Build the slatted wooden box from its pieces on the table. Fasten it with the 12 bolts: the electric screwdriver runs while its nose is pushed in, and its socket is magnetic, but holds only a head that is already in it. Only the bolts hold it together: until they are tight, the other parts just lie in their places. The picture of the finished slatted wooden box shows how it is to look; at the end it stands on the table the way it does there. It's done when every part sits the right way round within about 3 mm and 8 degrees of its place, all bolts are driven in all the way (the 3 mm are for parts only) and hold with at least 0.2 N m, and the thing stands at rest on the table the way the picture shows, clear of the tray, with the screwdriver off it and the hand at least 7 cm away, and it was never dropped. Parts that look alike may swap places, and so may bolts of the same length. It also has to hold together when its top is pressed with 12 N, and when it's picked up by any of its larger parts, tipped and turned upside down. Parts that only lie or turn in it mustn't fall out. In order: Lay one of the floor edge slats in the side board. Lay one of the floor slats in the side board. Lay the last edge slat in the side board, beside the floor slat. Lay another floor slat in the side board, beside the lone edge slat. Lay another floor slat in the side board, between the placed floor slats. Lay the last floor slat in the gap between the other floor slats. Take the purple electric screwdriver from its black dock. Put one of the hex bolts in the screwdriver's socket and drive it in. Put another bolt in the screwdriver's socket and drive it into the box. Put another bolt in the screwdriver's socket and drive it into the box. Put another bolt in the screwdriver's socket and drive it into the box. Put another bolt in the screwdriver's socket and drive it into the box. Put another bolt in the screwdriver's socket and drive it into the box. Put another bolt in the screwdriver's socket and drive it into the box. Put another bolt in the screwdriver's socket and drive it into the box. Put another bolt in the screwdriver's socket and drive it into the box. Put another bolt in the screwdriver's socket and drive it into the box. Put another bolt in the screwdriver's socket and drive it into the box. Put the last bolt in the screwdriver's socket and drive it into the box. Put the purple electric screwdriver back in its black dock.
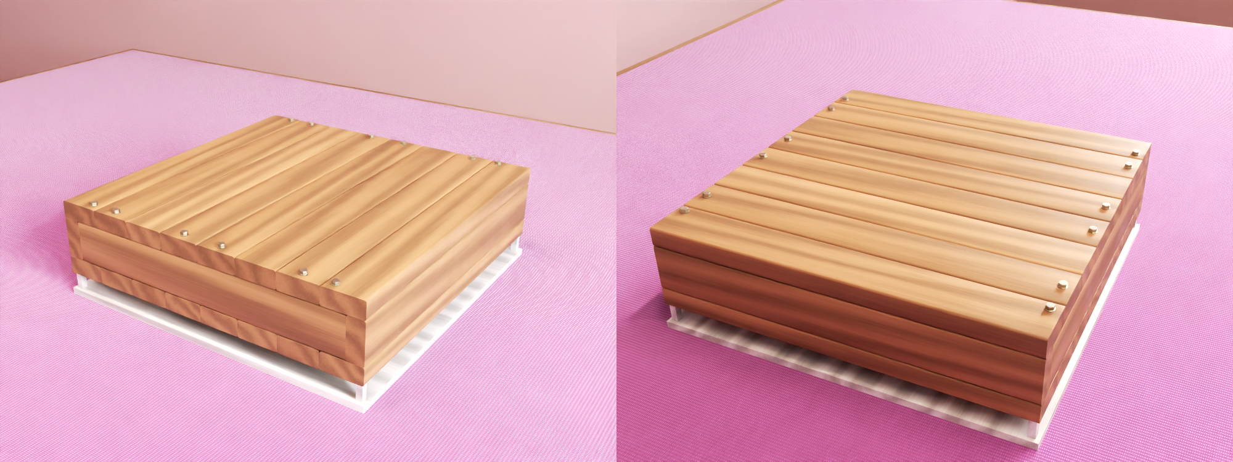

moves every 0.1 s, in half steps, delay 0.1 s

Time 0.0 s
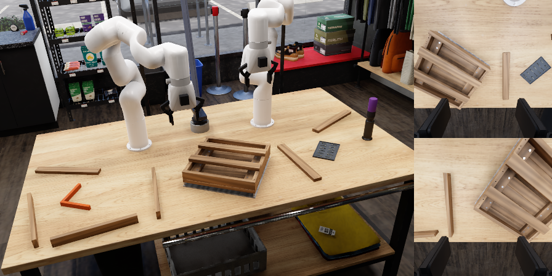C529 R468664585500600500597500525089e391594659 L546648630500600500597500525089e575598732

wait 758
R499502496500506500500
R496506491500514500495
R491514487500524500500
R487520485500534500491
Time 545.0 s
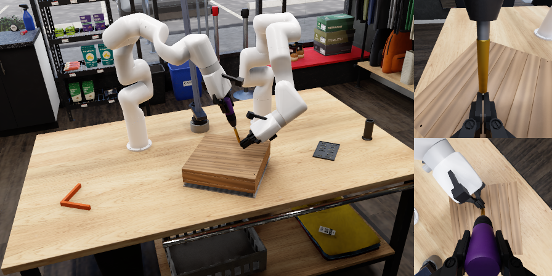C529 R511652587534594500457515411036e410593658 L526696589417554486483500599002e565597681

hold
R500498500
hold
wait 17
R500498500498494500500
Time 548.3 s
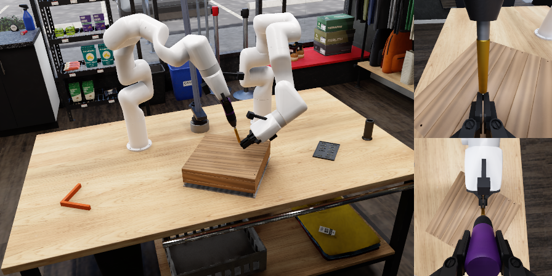C529 R511652587535593507521499402036e412594656 L526696589417554486483500599002e565597681

R502498500498494500500
R500498500502506499500
hold
hold
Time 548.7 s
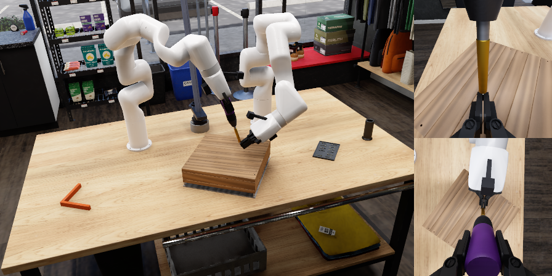C529 R511652587535593507527498404036e412594655 L526696589417554486483500599002e565597681

R502498500
hold
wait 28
L498502500500500502514
L498502500500500502505
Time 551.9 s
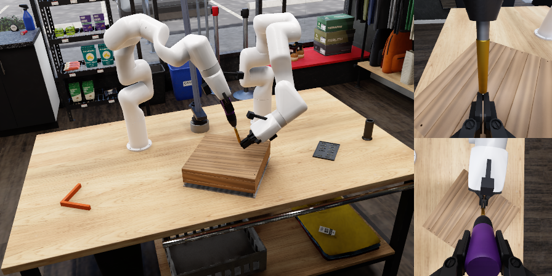C529 R511652587535593507527498404036e412594655 L527696589417554486483500599002e565597681

hold
hold
L504500501
L514496501
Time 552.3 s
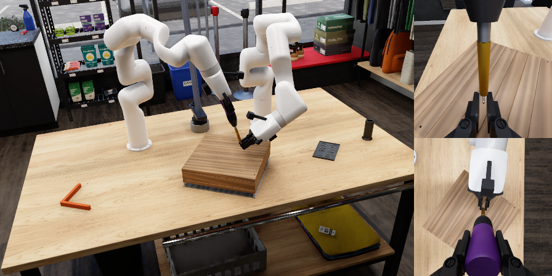C529 R512652587536593508527498404036e412594655 L526696589417553486483500599011e565597680

L528492503
L542488506
L551486511502500499500
L558494514513492497500
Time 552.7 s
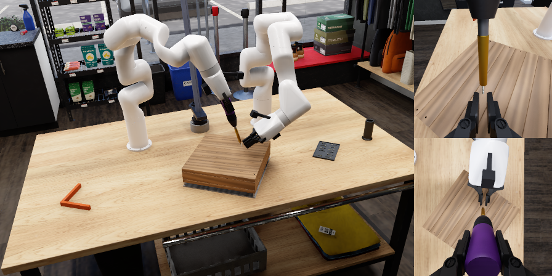C529 R511652587536593508527498404036e412594655 L531694590417553486483500599011e566597682

R498498501500500502500 L562502517524484494500
R493498513 L563512520537476493500
R485498529499500504500 L555514518544472490500
R473502551499500506500 L553516517546470489500
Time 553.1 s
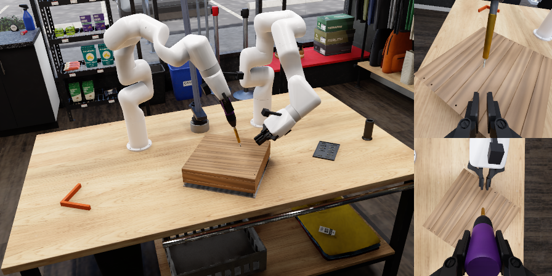C529 R511652587535594507527498404036e412594656 L544694593420559486473486595011e567596685

R462506569498500510500 L554514515544468488500
R456510586497500512500 L553516517544468488500
R455510600497500514500 L553516519544466488503
R451508605499500514500 L555514520542464488500
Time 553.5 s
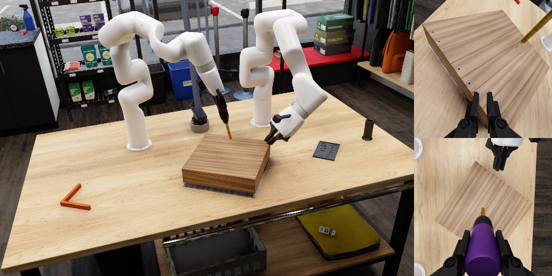C529 R504653601529596506527498404036e403592665 L555698597428569490450460577011e568596686

R449506605498500516500 L559512519540462487500
R451504599498500516500e442512541 L554512522540462487500
R456504596499500514500 L552514521538462487496
R458504586499500512500 L552516521537460484500
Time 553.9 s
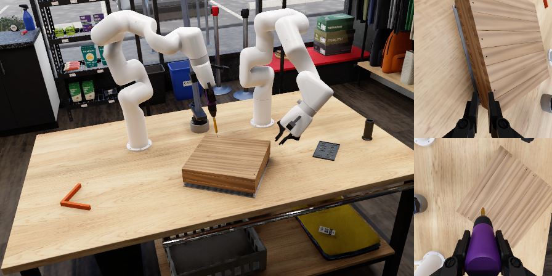C529 R494655622519598503527498404036e391594675 L567701601437577493429446546014e568595687

R465504574499500512500 L553520519535460484500
R476514548 L553518519533458483500
R488520522 L552518523532458485500
R495516505500500502500 L551516521531456485500
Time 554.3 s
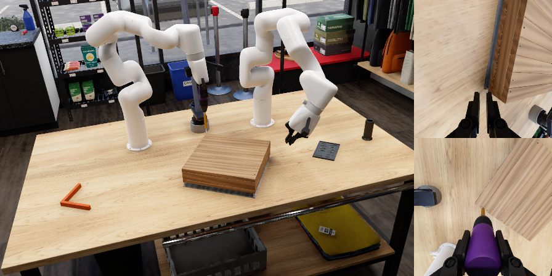C529 R486657638511599502527499404036e383597681 L578704605447585497415448509009e569595688

R500508502 L555518520531454483500
L552518521529456482500
R500500498502500500500 L554516522527456482500
L552516521525454481500
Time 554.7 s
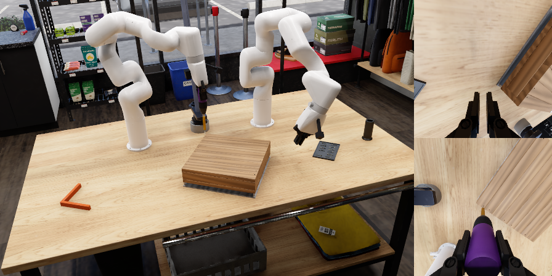C529 R486660639510599502527499404036e382597681 L589708610458591501413460470009e570595688

L553516519526452480500
L554516522524452479500
L554514522521452481500
L554516522519452480500
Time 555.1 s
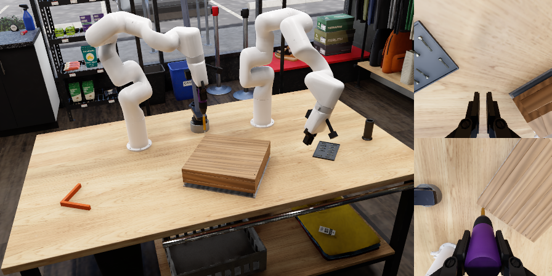C529 R486660638510599503527500404036e383597681 L600711614470595505425480437009e570596687

L551520519517456480500
L538532513514466485500
L520544509509480490500
L509546506505490495500
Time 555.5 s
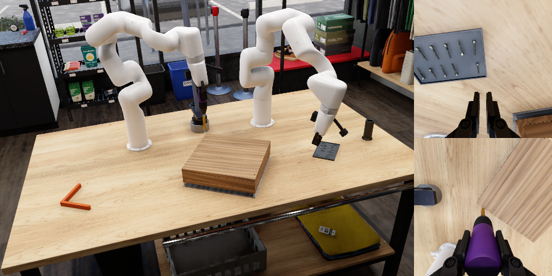C529 R486660638510599503527500404036e383597681 L610715618480598509447497415009e572596685

L502534500
L500520498
hold
hold
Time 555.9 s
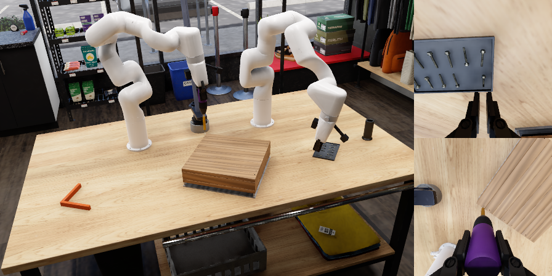C529 R486660638510599503527500404036e383597681 L611723619481598511451500413009e573598680

hold
hold
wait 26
R504500499
R504502499
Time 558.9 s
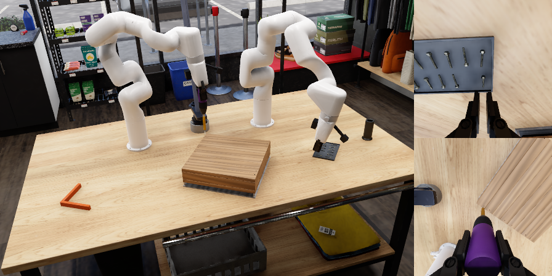C529 R486660638510599503527500404036e383597681 L611723619482598511451500413009e573598680

R504504499
R502502500
R500502500
hold
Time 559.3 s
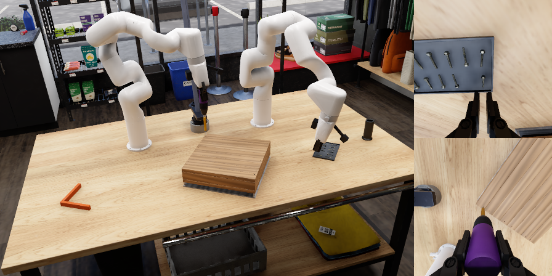C529 R487661638510599503527500404036e383597681 L611723619482598511451500413009e573598680

R500500500
hold
hold
R499498498
